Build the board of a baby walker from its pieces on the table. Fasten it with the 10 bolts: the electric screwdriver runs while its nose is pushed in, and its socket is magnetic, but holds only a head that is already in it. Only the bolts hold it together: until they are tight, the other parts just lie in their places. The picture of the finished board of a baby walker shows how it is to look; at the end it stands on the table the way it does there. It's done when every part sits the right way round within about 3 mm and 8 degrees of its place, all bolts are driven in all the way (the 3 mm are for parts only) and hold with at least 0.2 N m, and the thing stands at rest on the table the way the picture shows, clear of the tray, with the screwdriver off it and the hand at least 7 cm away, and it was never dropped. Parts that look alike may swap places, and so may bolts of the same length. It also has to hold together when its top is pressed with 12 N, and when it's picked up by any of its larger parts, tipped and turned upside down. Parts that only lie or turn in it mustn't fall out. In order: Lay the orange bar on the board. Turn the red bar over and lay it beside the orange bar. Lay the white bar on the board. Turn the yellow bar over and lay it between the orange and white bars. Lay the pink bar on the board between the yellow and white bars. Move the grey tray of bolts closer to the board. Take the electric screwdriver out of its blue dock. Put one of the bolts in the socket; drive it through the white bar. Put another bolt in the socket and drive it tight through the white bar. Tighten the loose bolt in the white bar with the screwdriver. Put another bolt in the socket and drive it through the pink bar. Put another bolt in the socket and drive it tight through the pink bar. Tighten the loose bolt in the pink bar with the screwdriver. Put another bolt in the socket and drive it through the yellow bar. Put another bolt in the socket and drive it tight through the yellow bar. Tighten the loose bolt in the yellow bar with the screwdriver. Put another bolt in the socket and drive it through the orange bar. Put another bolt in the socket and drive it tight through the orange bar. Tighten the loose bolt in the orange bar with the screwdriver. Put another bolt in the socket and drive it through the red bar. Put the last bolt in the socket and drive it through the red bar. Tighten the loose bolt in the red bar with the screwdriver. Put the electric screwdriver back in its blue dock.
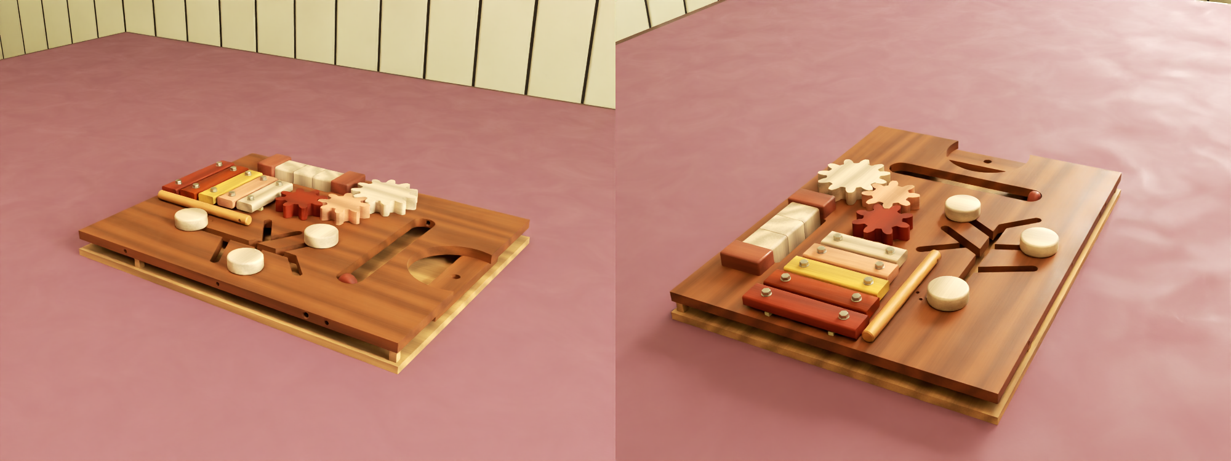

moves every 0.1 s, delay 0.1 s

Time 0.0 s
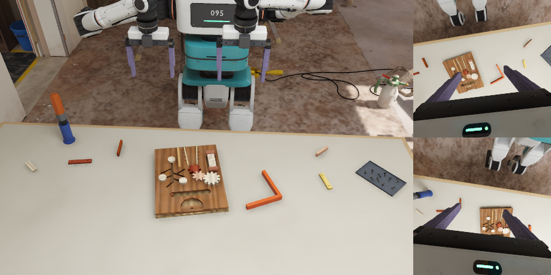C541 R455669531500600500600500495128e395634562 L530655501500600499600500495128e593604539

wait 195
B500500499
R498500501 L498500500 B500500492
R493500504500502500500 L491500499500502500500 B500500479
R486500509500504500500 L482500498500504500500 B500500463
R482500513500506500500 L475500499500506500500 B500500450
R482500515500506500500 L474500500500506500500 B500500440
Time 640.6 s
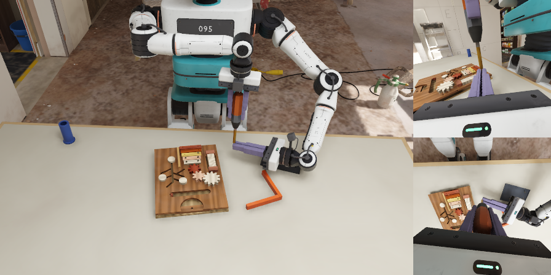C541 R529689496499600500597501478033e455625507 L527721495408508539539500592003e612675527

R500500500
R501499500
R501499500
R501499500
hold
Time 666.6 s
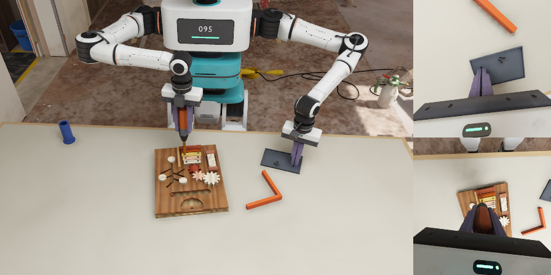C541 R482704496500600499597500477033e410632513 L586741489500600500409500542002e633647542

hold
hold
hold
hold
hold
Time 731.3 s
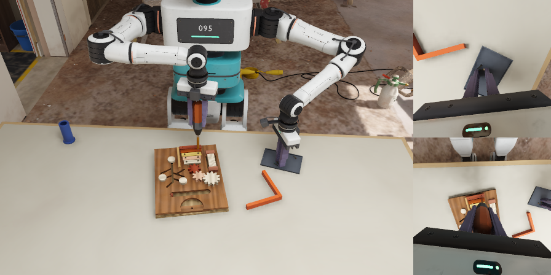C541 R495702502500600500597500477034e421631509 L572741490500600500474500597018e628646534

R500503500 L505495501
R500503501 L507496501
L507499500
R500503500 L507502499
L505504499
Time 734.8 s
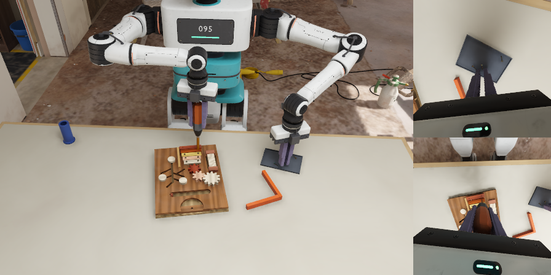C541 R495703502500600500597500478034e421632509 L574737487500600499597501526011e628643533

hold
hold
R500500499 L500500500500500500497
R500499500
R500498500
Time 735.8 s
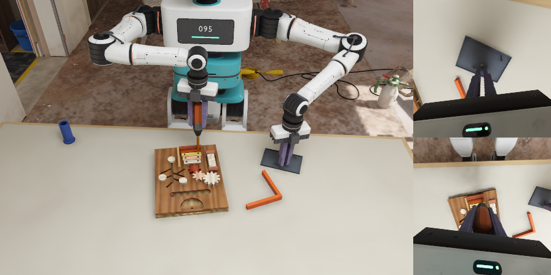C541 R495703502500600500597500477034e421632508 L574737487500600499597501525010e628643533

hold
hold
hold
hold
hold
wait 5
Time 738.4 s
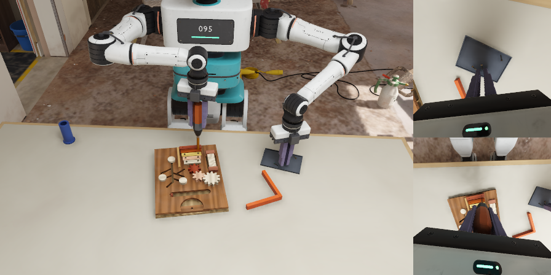C541 R495703502500600500597500477034e421632508 L574737487500600499597501525010e628643533

hold
hold
hold
hold
hold
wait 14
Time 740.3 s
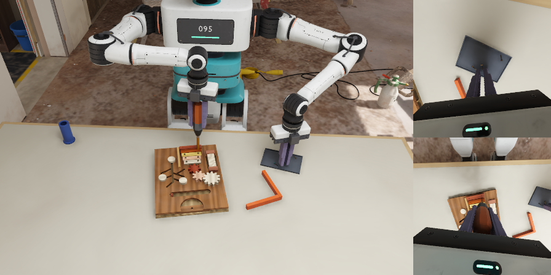C541 R495703502500600500597500477034e421632508 L574737487500600499597501525010e628643533

hold
hold
hold
hold
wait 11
L500501500
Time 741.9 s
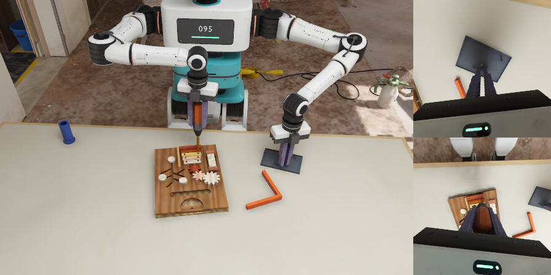C541 R495703502500600500597500477034e421632508 L574737487500600499597501525010e628643533

L500502501
R500499500 L501504502
L501506503
R500500500500499500500 L500507503500499500500
R500500500500498500500 L500506502
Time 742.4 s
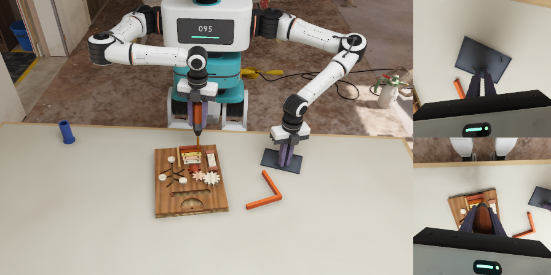C541 R495703502500600500597500478034e421632508 L575739488500600499597501525010e628644533

R500499500499497499500 L500505501
R500497500 L500504500
R501496500500498500500
R501494499
R500494500
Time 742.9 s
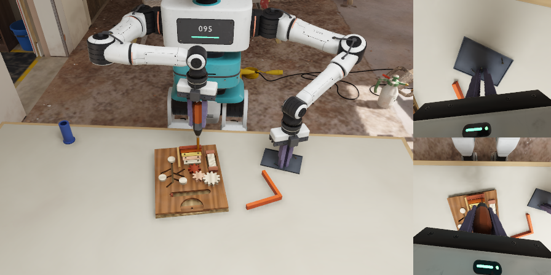C541 R495702502500600500598500482034e421631508 L575741488500600499597500526010e628644533

hold
hold
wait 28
L500501500500500500497
L500501500500500500508
hold
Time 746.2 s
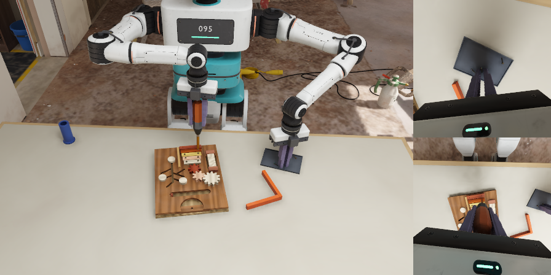C541 R495702502500600500598500482034e421631509 L575741488500600500597500526010e628644533

hold
L500501500500500500497
L501501500500500500497
hold
hold
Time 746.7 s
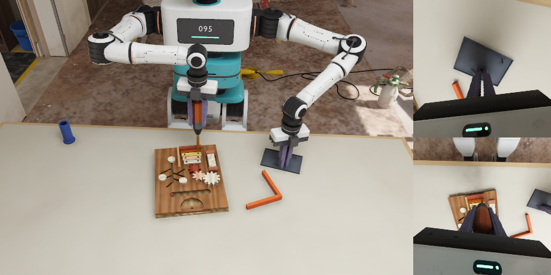C541 R495701502500600500598500482034e421631509 L575741488500600500597500526002e628644533

hold
hold
hold
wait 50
R500497500 L499499500
R500495500 L499496501
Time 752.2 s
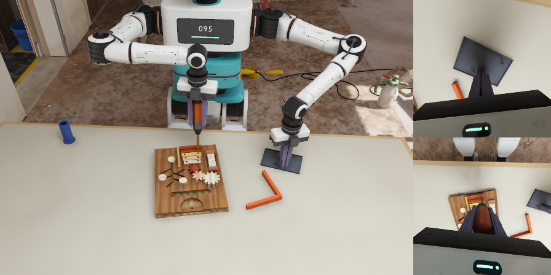C541 R495701502500600500598500482034e421631509 L575741488500600500597500526003e628644533

R502490499 L495491502503498501500
R505484498e505489500 L492487502507495503500
R513479497500501500500 L487486504513492505500
R522476495 L482485507518489507500
R531475492500501500500 L477484508522486509500
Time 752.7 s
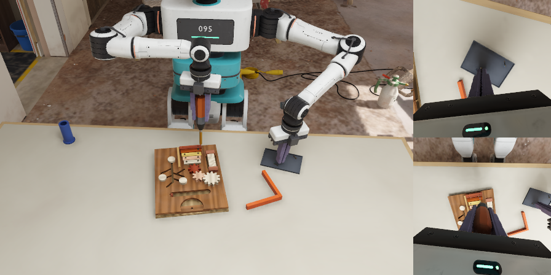C541 R500693501500600500598500481034e426626508 L569734490492598517593501537003e625644529

R538476490499502500500 L473485508524484512500
R541480490 L471487507524484514500
R541485490499502499500 L470488507523484515500
R537488491 L469490505522484517500
R531490492500501499500 L468492503521483518500
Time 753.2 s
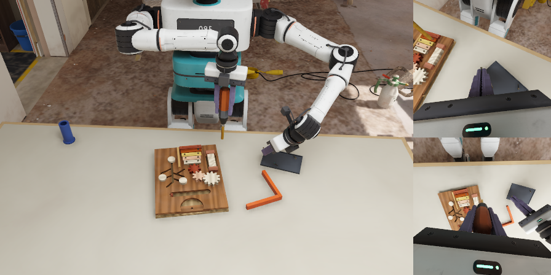C541 R521683495500600500598501478034e448621507 L553727494458576550577501564003e617650521

R521495494 L467494503520483519500
R512499497 L467494504518484520500
L467494503517484521500e494525504
R501499500 L467493501516484522500
L471493500513485521500
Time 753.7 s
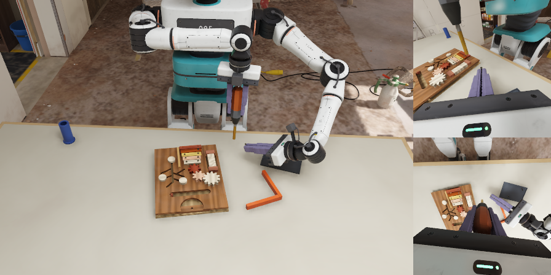C541 R528682494500600500597500477034e455621508 L535723495421533551554500584003e613665522

L475493501510486519500
L482495501507489514500
L489497500505494509500
L495498499502497505500
hold
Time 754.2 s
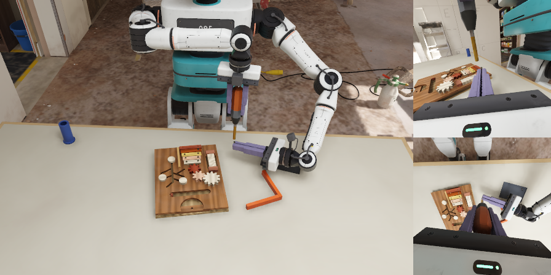C541 R528682494500600500597500477034e455621508 L527721495408507540540499592003e612674526

hold
hold
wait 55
R500499501
R500501502
R500503504
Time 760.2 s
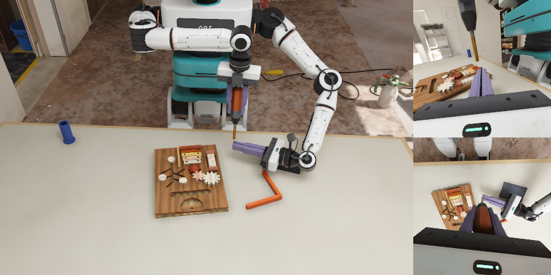C541 R528683494500600500597500477034e455621508 L527721495408507539539500592003e612674526

R501506505
R502508504
R501507503
R500505501
R500504500
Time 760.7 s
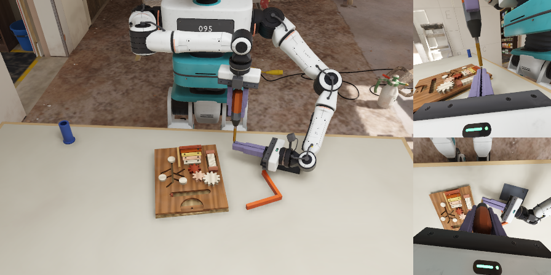C541 R528687496500600500597500477034e454623507 L527721495408507539539500592003e612674526

R500504500
R500504500
R500504500
R500505500
R501505500
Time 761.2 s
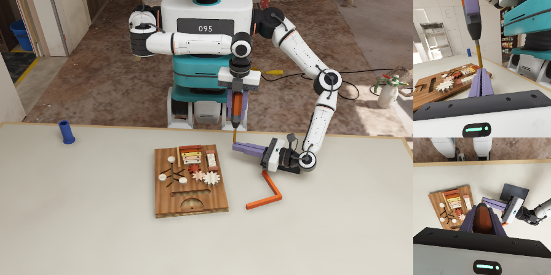C541 R528689496500600500597500477034e455624507 L527721495408508539539500592003e612674526

R500505500
L499497500501500501500
hold
hold
R500501500
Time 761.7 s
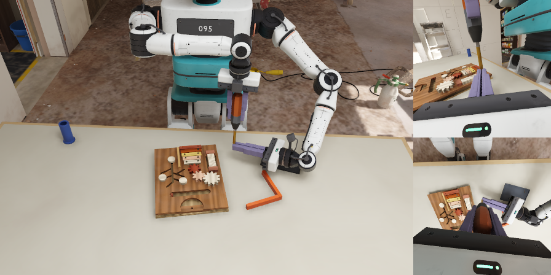C541 R528690496500600500597500478033e455625507 L527721495408508539539499592003e612674526

R500500501
R499499501
R499498500 L500498500
hold
R500500501
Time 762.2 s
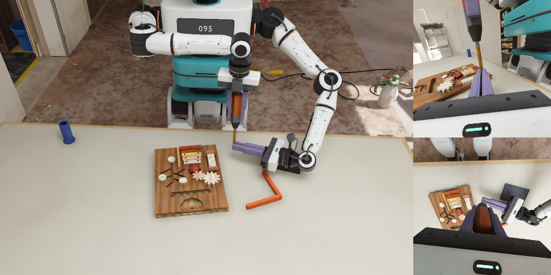C541 R528689496500600500597500478033e454624507 L527721495408508539539499592003e612674526

R500500501
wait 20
L500500500500500500508
hold
hold
hold
hold
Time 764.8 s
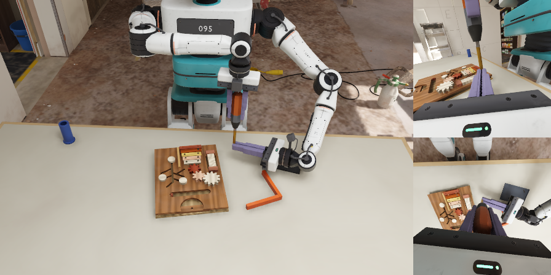C541 R528689496500600500597500477033e454624507 L527721495408508539539499592011e612674526

hold
hold
L503500500
L507499498
R497497500 L511499496499497497500
R492497500 L515500495498494493513
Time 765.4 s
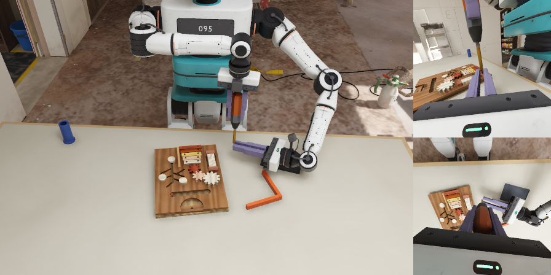C541 R528689496500600500597500477033e454624507 L529721494408508539539499592011e613672527

R483497501 L518503494496488487500
R474499502 L520506494495483480500
R464500502 L522507494496480475500
R457501502 L524508494497478472500
R454502502 L525509496499477472500
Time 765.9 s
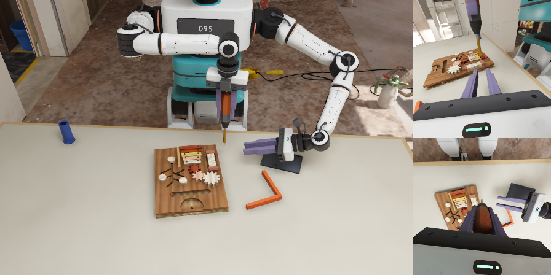C541 R514689496501600500597499478033e437624507 L539723491410542511511497599024e632655544

R455503503e458499506 L525508497500478473500e517467528
R459504503 L523507497502480476500
R464504502 L521504497504481479500
R468505503 L521505499506482480500
R471506503 L523506500509482479500
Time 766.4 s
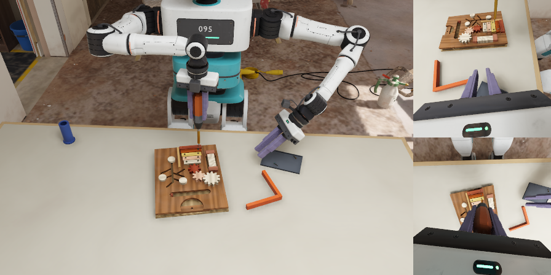C541 R492692498501600500597499477033e416626511 L552727489440578483471499596024e637644554

R474508503 L526507501511480477500
R480508503 L528508502512478476500
R487507503 L528511503515476476500
R494504501 L525513504515478479500e483497461
R498501500 L520515504514482483500
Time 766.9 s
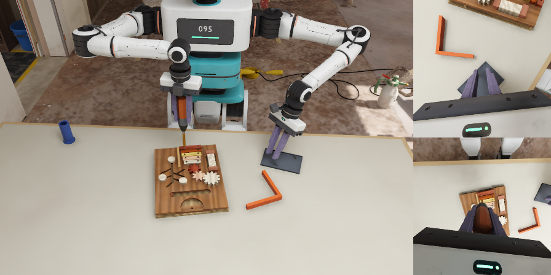C541 R481696500500600500597500477033e408629514 L566732490484598488436499576024e633642541

L514513504510487488500
L507509503506493493500
L503505501
hold
R500499500 L501501500500500500500
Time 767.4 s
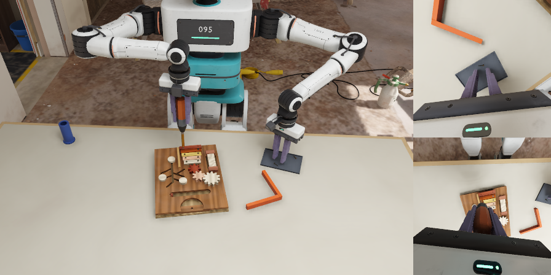C541 R481696500500600500597500477033e408629514 L571737491500600500424500565024e628643533

hold
L500500501
hold
hold
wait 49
R500500501 L499501498
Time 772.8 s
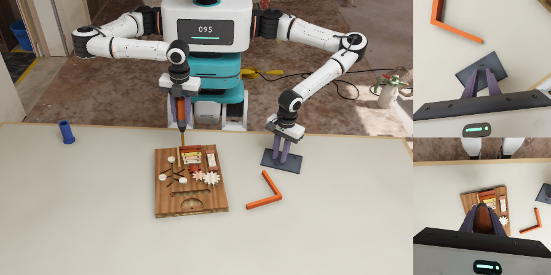C541 R481696499500600500597500477033e408629514 L571737491500600499424500565024e628643534

R501501501 L498503497
R501503501 L497505497
R501505502 L496506497
R500505501 L497506497
R500504500 L499505499
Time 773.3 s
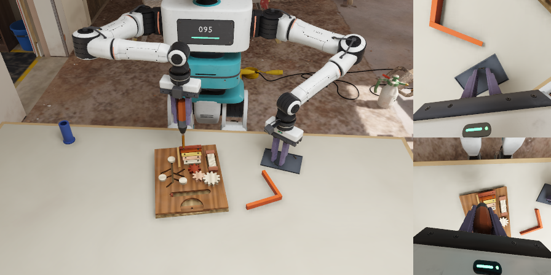C541 R481699500500600500597500477033e408630514 L570740489500600500424500565024e627644531

R500502500 L500504500
R500500502 L500503500
R500499502
R501499500
hold
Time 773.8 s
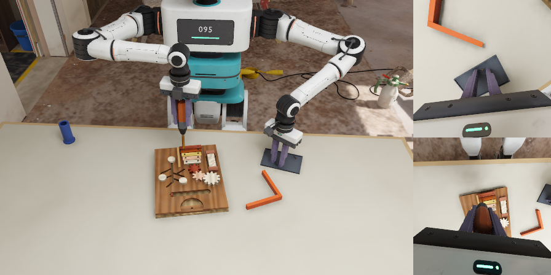C541 R481700500500600500597500477033e408631514 L570741489500600500424500565024e626644531

R499499500
hold
R500499501
hold
R500499500
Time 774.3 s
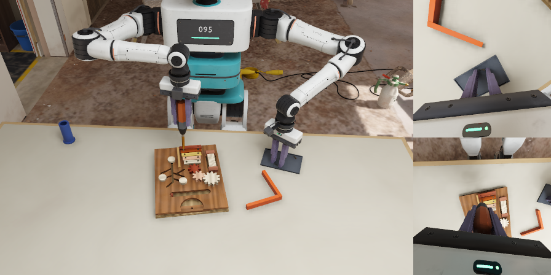C541 R481700501500600500597500477033e408631514 L570741489500600500424500565024e626644531

R499500499
hold
R500500499
hold
hold
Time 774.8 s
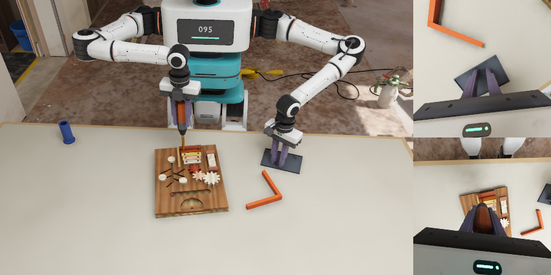C541 R481701500500600500597500477033e407631514 L570741489500600500424500565024e626644531

hold
hold
hold
hold
hold
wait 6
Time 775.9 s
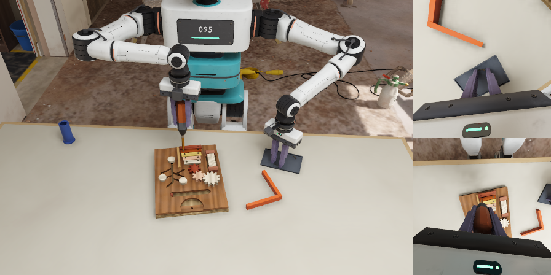C541 R481701500500600500597500477033e407631514 L570741489500600500424500565024e626644531

hold
hold
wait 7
L500500500500500500497
L500500500500500500496
R500500500 L500500500500500500508
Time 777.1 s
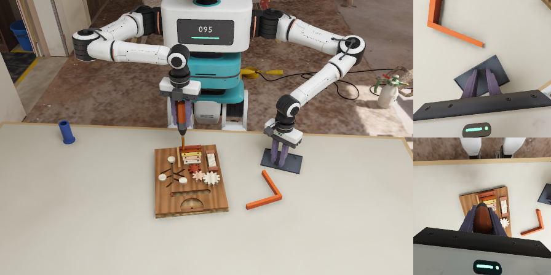C541 R481701500500600500597500477033e407631514 L570741489500600500424500565024e626644531

R500501500 L500500501500500500497
R500501500
R500501499 L500500500
hold
R499499500
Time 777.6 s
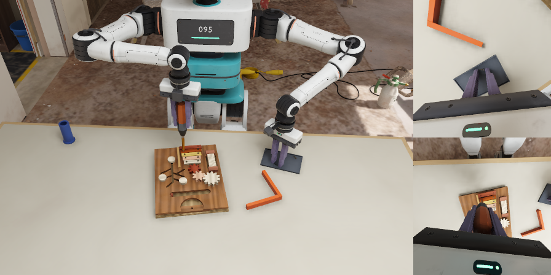C541 R481702500500600500597500477033e408632514 L570741490500600500424500565018e626644531

R499499502
R500499503
R502499502
R502499500500500501500e503496498
R502499499 Le500500500
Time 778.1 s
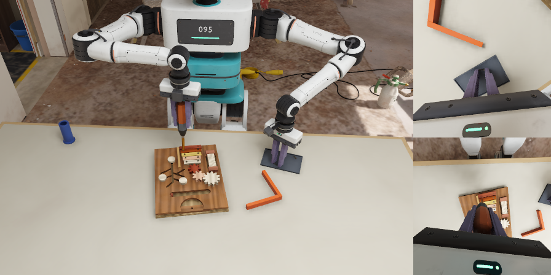C541 R481702500500600500597500477033e408631514 L569741489500600500424500565018e626644531

R500499499e500498500
hold
R498500500
R499501502
hold
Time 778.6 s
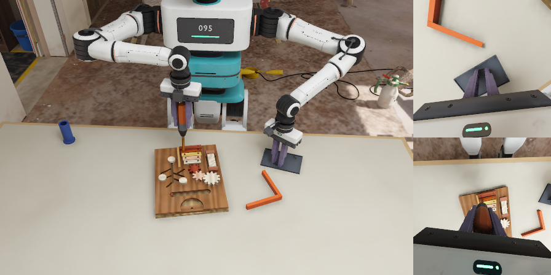C541 R481702500500600500597500477033e408631514 L569741490500600500424500565018e626644531

R501500501500500500500
R501500500
R501500499
R500499498
R499499499
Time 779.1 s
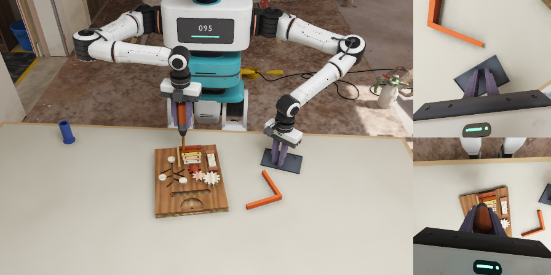C541 R481702500500600500597500477033e408631513 L569741490500600500424500565018e626644531

hold
hold
R500499500
R501499500
hold
